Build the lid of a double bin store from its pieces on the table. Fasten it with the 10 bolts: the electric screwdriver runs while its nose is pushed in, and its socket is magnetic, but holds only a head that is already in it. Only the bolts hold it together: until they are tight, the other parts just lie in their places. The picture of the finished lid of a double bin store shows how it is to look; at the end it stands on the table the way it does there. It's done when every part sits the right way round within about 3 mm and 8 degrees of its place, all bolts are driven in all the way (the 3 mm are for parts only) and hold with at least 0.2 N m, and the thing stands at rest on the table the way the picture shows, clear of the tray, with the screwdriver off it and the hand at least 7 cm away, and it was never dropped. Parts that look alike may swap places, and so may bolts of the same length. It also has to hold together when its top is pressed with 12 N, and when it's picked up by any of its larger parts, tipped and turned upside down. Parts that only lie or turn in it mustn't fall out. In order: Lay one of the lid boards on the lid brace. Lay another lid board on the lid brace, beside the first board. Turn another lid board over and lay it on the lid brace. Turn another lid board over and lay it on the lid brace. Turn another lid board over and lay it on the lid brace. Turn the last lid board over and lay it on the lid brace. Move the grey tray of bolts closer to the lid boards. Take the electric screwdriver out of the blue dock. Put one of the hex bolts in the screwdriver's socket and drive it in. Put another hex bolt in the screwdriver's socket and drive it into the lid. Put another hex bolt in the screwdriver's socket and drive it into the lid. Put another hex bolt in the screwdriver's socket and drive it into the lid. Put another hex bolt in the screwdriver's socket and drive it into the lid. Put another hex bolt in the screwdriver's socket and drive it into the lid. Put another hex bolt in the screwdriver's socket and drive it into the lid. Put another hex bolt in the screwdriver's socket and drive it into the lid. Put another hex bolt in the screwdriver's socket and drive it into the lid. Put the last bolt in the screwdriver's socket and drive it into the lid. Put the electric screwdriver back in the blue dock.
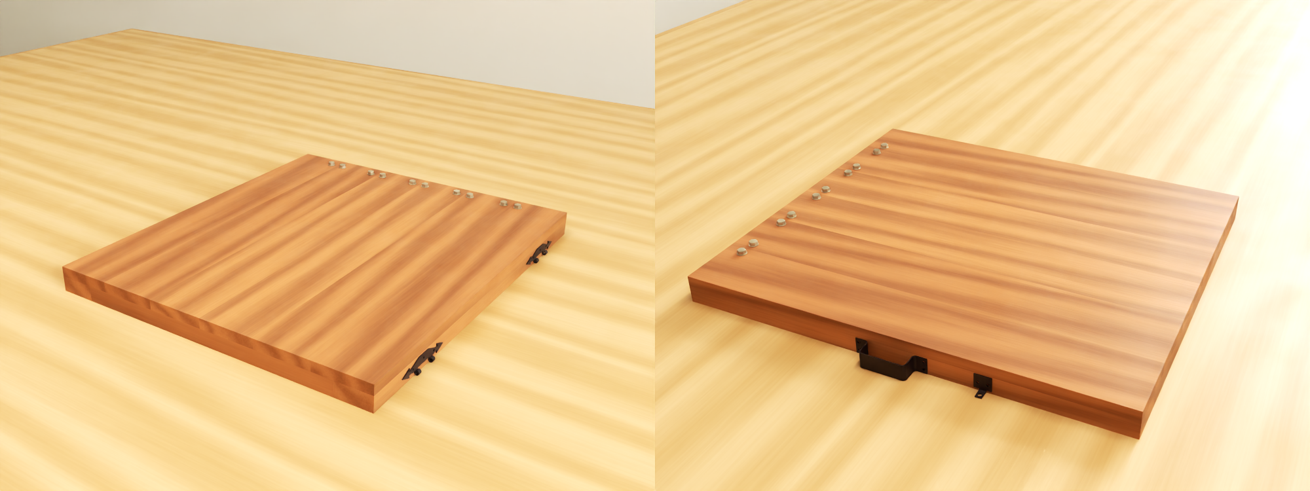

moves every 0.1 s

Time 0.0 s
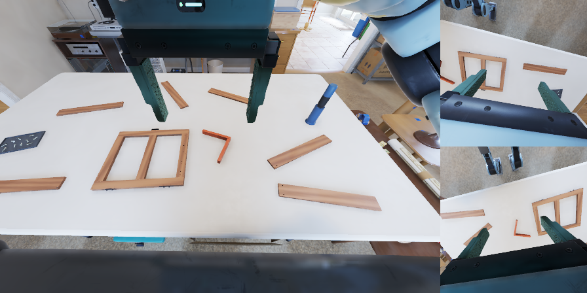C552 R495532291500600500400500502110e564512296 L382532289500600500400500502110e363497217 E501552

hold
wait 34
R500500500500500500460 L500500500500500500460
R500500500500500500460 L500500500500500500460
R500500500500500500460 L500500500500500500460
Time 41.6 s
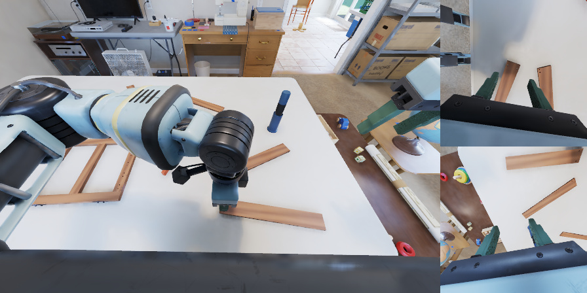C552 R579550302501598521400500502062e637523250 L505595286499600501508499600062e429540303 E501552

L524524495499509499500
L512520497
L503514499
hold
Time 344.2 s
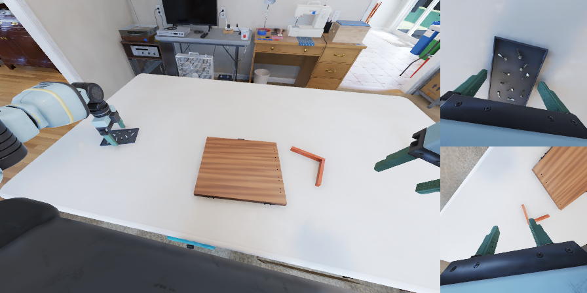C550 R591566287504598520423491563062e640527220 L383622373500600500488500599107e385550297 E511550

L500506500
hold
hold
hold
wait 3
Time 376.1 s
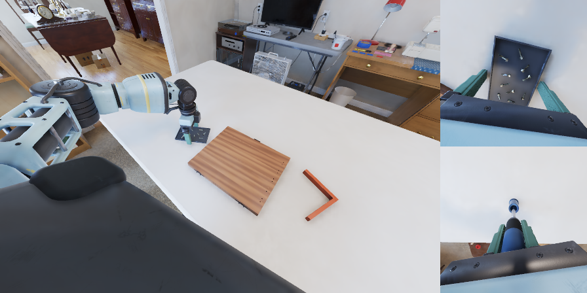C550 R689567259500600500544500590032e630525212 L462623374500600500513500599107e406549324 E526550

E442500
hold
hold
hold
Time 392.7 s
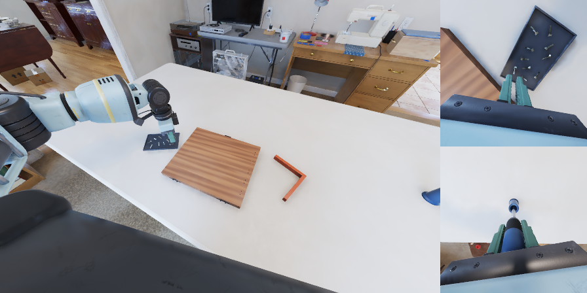C550 R680566296500600500525500597032e631525238 L449616359500600500469500595010e394546307 E514550

L496515499500506500500
L497514500500504500500
L498511500500502500500
L500508499
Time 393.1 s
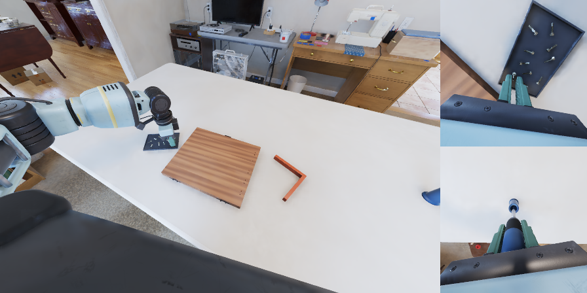C550 R680566296500600500525500597032e631525238 L448622359500600500474500597010e394549307 E514550

hold
hold
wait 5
R499499500 L500501500500500500490
R492500502500498500500
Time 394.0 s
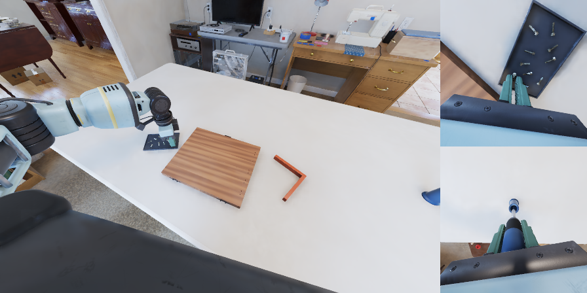C550 R679567297500600500525500597032e631525238 L448622359500600500474500597002e394549307 E514550

R482500504501496501500
R470499505501494502500
R459498507501491503500
R453499509501488504500
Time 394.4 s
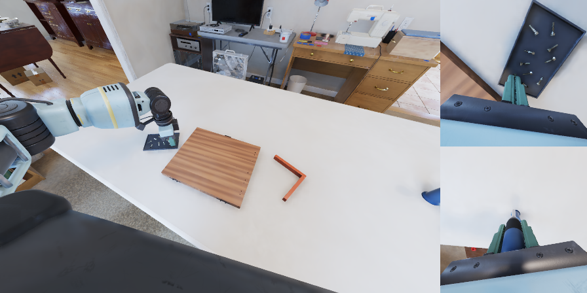C550 R665567300498600501513499599032e634526231 L448622359500600500474500597001e394549307 E514550

R450500510502486505500
R450499510502485506500e502500494
R449499509502484506500
R448499510503482506500
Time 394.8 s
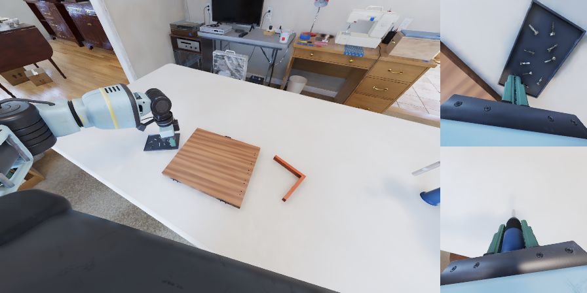C550 R643568304489599503490496599032e636528228 L448623360500600500474500597001e395550307 E514550

R447499510504481506500
R446498510505481506500
R445499509505481506500e498500504
R446500509506480507500
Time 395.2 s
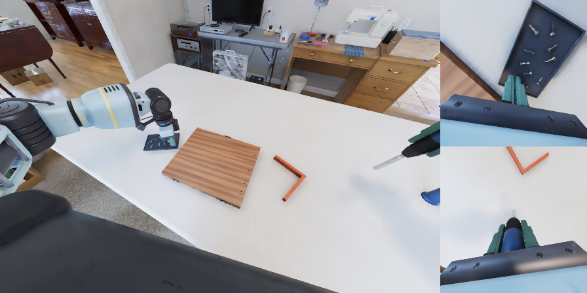C550 R619567308480598506462487592032e635528229 L448622359500600500474500597001e395549307 E514550

R447499510506479506500
R447498511507479506500
R446498511507480506500e494500514
R447499510508481506500
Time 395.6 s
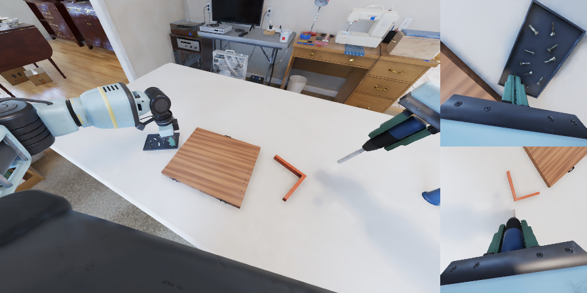C550 R596566312470595508438474574032e633528234 L448621359500600500474500597001e394549307 E514550

R448500509508481505500
R449500509509482505500
R449500509509483505500e491501518
R449499509508484504500
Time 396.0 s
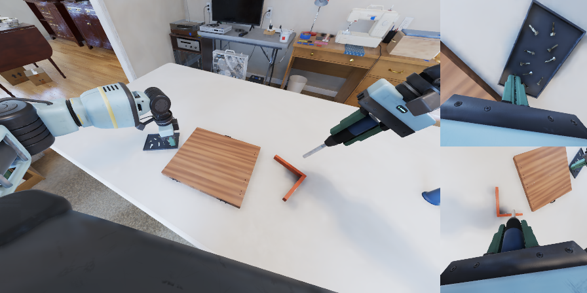C550 R573567317461591511423461551032e630530242 L448622359500600500474500597001e394549307 E514550

R448500509508485504500
R448500509508487504500
R449499509507488503500e483500524
R455498508506490502500
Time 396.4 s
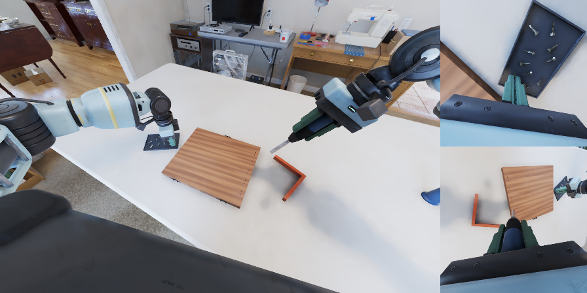C550 R550567321454588512417453530032e623531253 L448622359500600500474500597001e394549307 E514550

R463499507505493502500
R473500505503495502500
R481500504502497501500
R489499502
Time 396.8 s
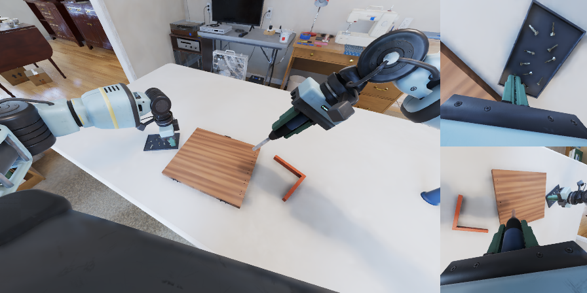C550 R539567323452587513416450522032e618532259 L448622359500600500474500597001e395549307 E514550

hold
hold
hold
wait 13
L500499500
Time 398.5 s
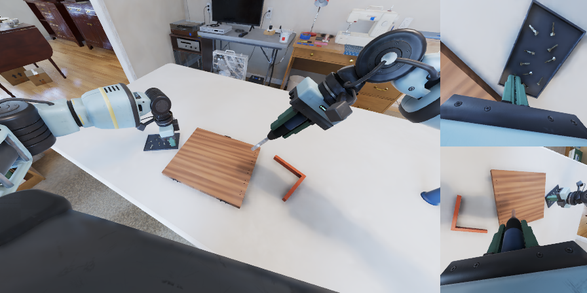C550 R539567323452587513416450522032e617532260 L448622359500600500474500597001e395549307 E514550

L501491499
L506482497500497499500
L521479491498485495500
L535481484496473491500
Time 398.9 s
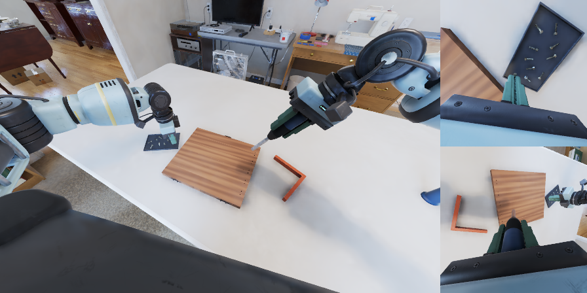C550 R539567323452587513416450522032e617532260 L452616357503600499464502593001e394548307 E514550

L543487479493463489500e504499502
L546491477490456487500
L545492478486453486500
R500500500 L542493480483453486500e501507500
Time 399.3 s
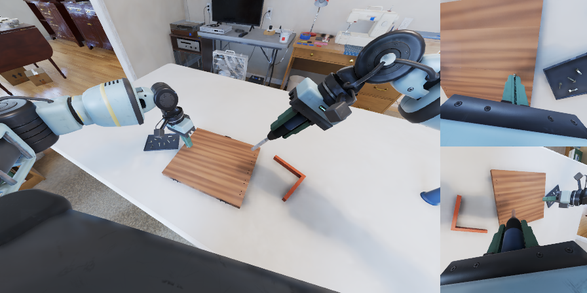C550 R539568323452587513416450522032e617532260 L472612348524597493419524553001e396549307 E514550

L539492482481454488500
L537492483478456489500
L538492482475457489500
L539492481473458489500e503507500
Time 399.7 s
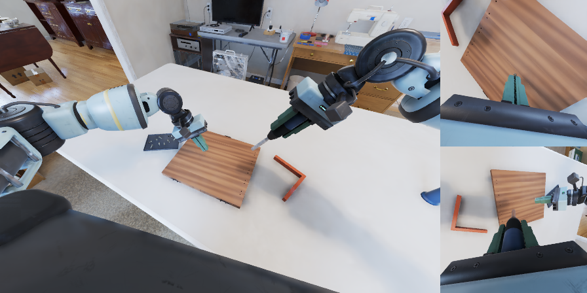C550 R539567323452587513416450522032e617532260 L489608340547587487412544480001e397553307 E514550

L539491481471460490500
L540490481468462491500
L542490480466464492500
L543488481466467493500e512507505
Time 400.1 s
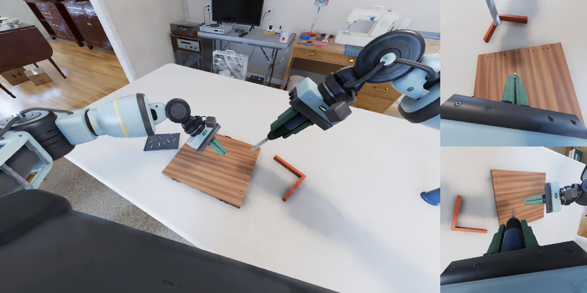C550 R539568323452587513416450522032e617532260 L507604331567572482448528419001e400557308 E514550

L539488483471475494500
L533487486479483496500
L522488490489491498500
L512490495496497499500
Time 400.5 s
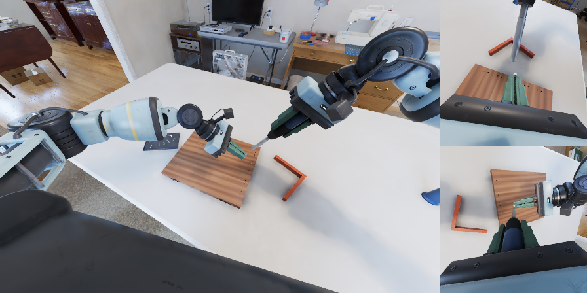C550 R539567323452587513416450522032e617531260 L521598325576561480474500403001e406557311 E514550

L504494498
hold
hold
hold
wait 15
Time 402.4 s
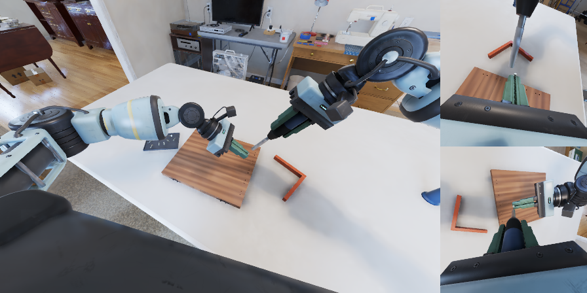C550 R539567323452587513416450522032e617531260 L522596324577561480474500403001e407556311 E514550

R498501498
R496502495
R495503495e501498499
R496503496 Le500497500
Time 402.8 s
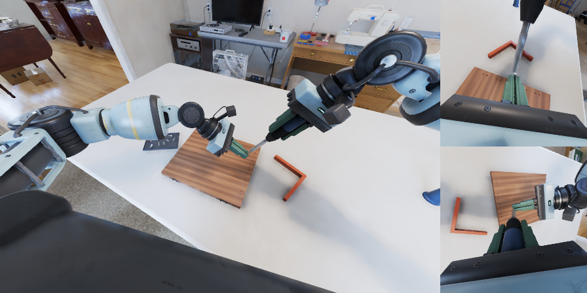C550 R537568321452587513416450522032e617530259 L522596324577561479474499403001e407556311 E514550

R496503497
R497502499
R498505499 L500502499
R499501501
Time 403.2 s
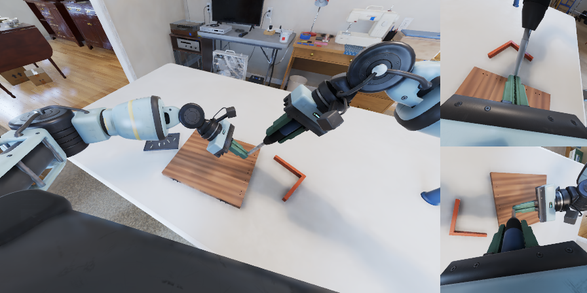C550 R536570321452587513416450522032e617531260 L522597324577561479474500403001e407556311 E514550

hold
R500500501
R501501501
R501502500
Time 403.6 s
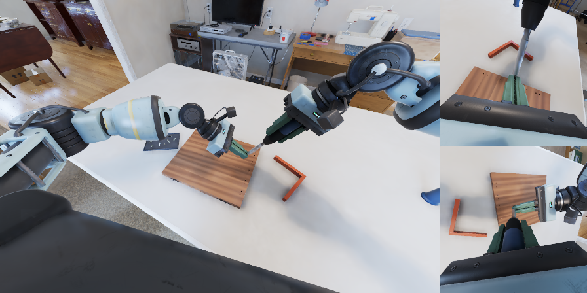C550 R536570321452587512416450522032e617531260 L522597324576561480475500403001e407556311 E514550

R500502499501500500500
R499501498
R498502499
R497503501
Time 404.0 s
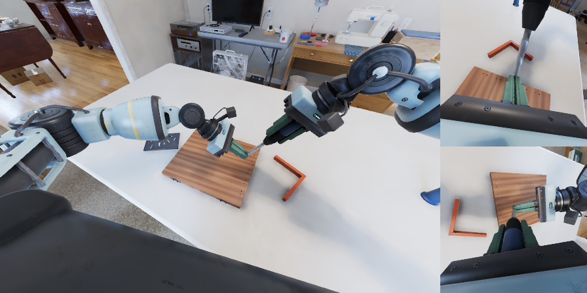C550 R536571321452587513416450522032e618532259 L522597324576561480474500403001e407556311 E514550

R497504501
R497504501
R497505501
hold
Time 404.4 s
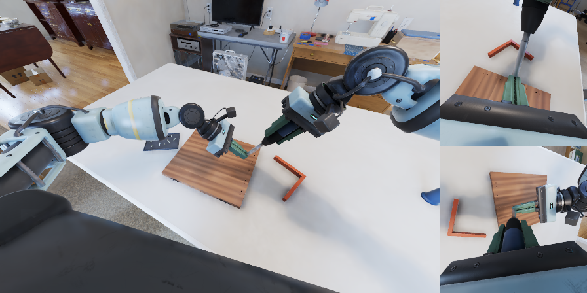C550 R536572321452587513416450522032e617532260 L522597324576562480475499403001e407556311 E514550

R498503500
hold
hold
hold
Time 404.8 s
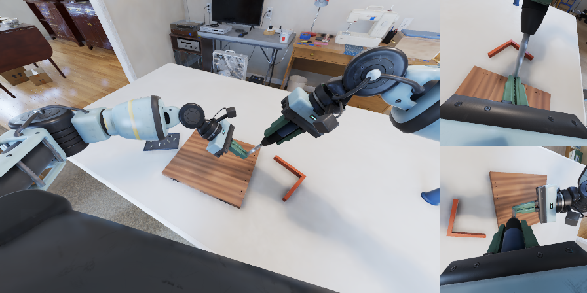C550 R535572321452587513416450522032e617532260 L522597324576562480474499403001e407556311 E514550

R500501500
R501499500
R502498499
R502498499
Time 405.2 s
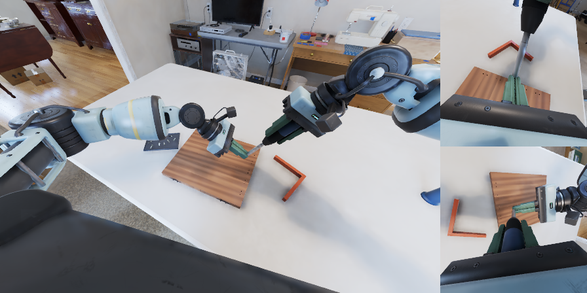C550 R536571321451586513416450522032e617532260 L522597324576561480474500403001e407556311 E514550

hold
R500499500
hold
hold
hold
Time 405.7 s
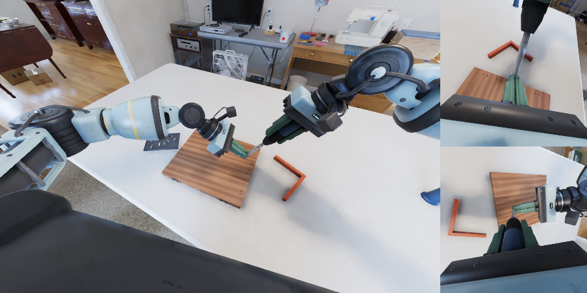C550 R536571321451586513416450522032e618532260 L522597324577561480474500403001e407556311 E514550

hold
hold
hold
hold
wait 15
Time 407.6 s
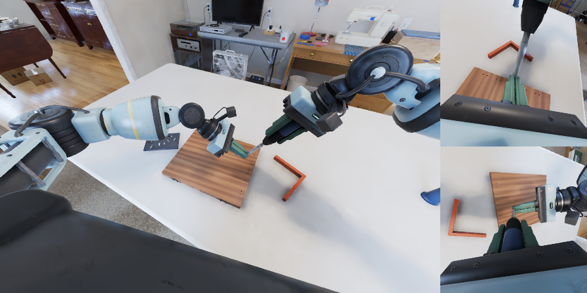C550 R536571321451586513416450522032e617532260 L522597324577561480474500403001e407556311 E514550

hold
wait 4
L500500500500500500514
L500500500500500500509
hold
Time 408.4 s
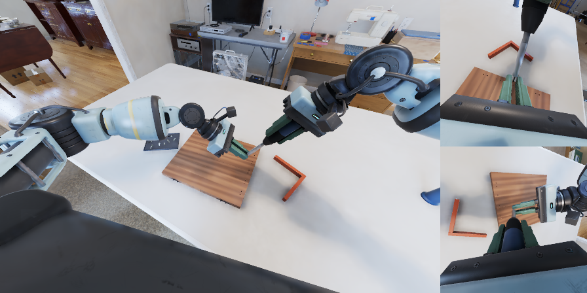C550 R536571321452587513416450522032e617532260 L522597324577561480475500403010e407556311 E514550

hold
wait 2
L499500500
L494496502
L488491503
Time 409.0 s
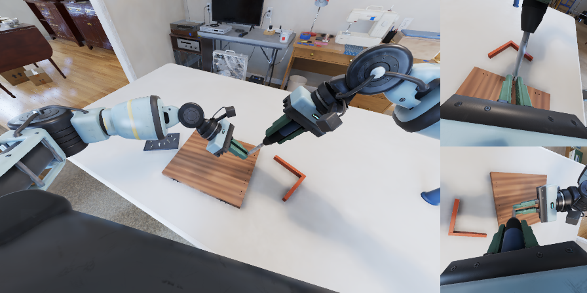C550 R536571321452587513416450522032e617532260 L521596325577561480475500403010e406556311 E514550

L486489503
L487491502
R497499495499500498500 L488500499
R493500490499500496500 L488511495
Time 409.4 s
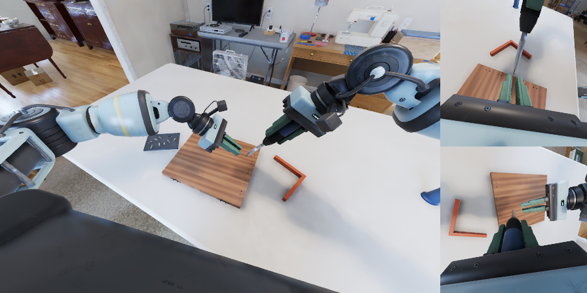C550 R536571320453587512416451522032e617531260 L515593325577561480475500403010e401555309 E514550

R484506483498500489500 L487522489
R477513478495500482500 L488530485
R473515476494500478500 L498531486
R474515476494500477500 L510528489e509509502
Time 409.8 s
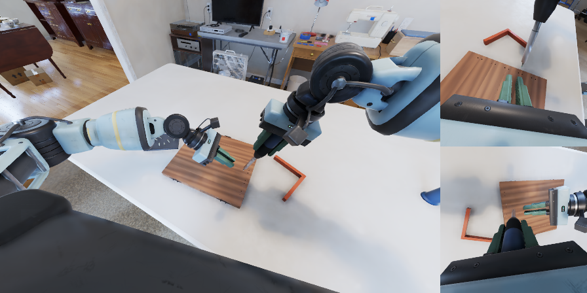C550 R527576311475597507407474524032e607525268 L512605320577561480475500403010e398560306 E514550

R477515477495500480500 L515520492500500501500
R479514479496500484500 L512511496
R485513485497500490500 L506505498
R492512493 L502502499
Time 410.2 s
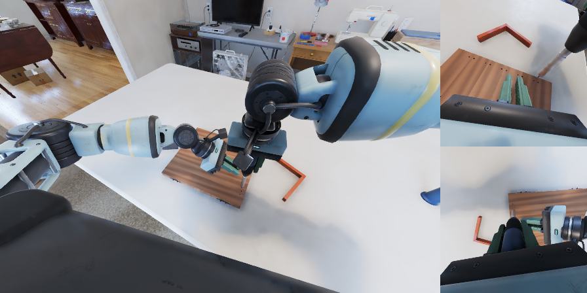C550 R518582303500600500403500525032e590520277 L517611318576561480474500403010e402562308 E514550

R498508498
hold
hold
hold
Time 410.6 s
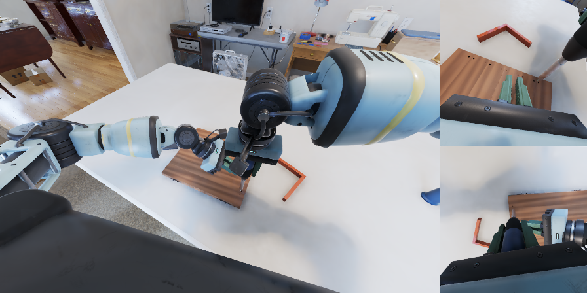C550 R517584302500600500403500525032e590521277 L517611318576561480475500403010e402562308 E514550

hold
hold
hold
hold
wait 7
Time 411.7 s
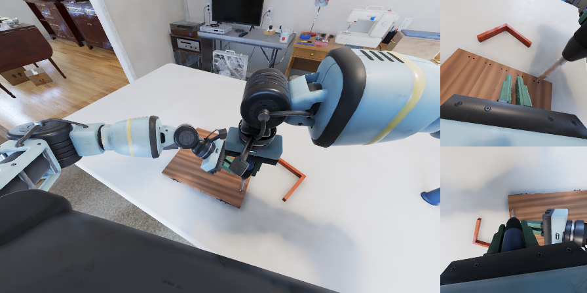C550 R517584302500600500403500525032e590521277 L517611318576561480475500403010e402562308 E514550

hold
hold
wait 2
R500500499
R499504495
